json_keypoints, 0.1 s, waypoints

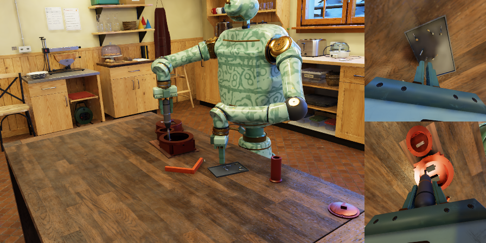R 456 -143 201, -2 -1 -100, -94 34 1, 36. L 396 201 37, -1 0 -100, 74 67 -1, 7. Base. Camera 1233 1223 615, -51 -81 -29, -83 55 -6
{"right": {"points": [457.4, -142.2, 321.2, 481.7, -152.2, 200.9, 429.4, -133.3, 201.6]}, "left": {"points": [396.9, 201.5, 157.0, 406.0, 210.7, 36.9, 385.7, 192.3, 37.1]}, "base": [0.0, 0.0, 0.000]}

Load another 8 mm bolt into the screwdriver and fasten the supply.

{"right": {"points": [457.2, -142.1, 322.5, 476.8, -150.5, 202.2, 433.9, -135.0, 202.8]}, "left": {"points": [399.1, 183.8, 164.5, 408.7, 193.5, 44.4, 387.5, 174.2, 44.6]}, "base": [-0.1, 0.1, 0.001]}
